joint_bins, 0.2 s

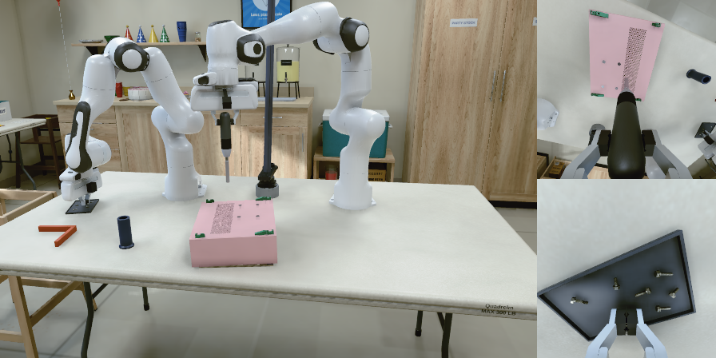R joints -27 23 -24 151 51 12 -4, 242 -706 23, 0 0 -100, -99 10 0, 2. L joints 50 3 -7 104 0 72 63, 480 -40 401, 0 0 -100, 34 -94 0, 33. Camera 1748 316 617, -94 -17 -29, -17 99 -1

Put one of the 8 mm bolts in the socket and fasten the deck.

157 116 100 133 94 148 160 0 128 128 128 128 128 128 128 1
